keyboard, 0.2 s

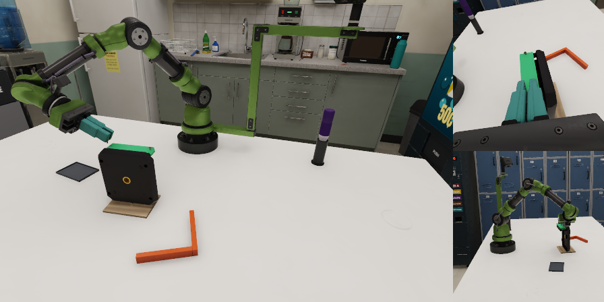R -311 272 596, 86 49 -14, -16 -1 -99, 6. Camera 468, 1 47 89, 100 -3 0

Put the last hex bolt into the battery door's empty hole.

> d5 f3 s1 x2
